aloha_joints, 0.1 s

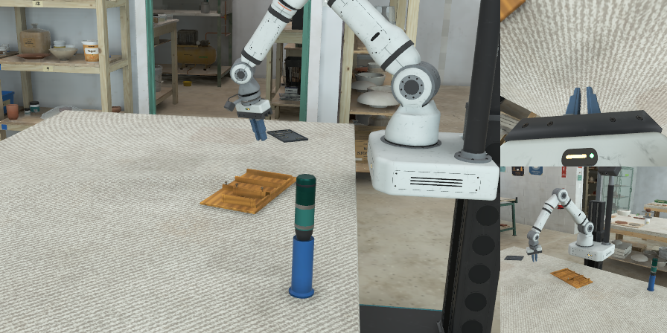R joints 18 40 106 -19 46 -58, 500 -202 832, -25 -17 -95, 80 -60 -10, 11. Torso joints 480. Base. Camera 301 1738 1335, 11 -95 -30, -99 -12 1
[0.321, 0.698, 1.858, -0.335, 0.804, -1.004, 0.10, 0.480, 0.000, 0.000, 0.000]

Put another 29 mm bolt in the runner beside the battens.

[0.374, 0.762, 1.761, -0.471, 0.911, -0.919, 0.10, 0.480, 0.000, 0.000, 0.000]
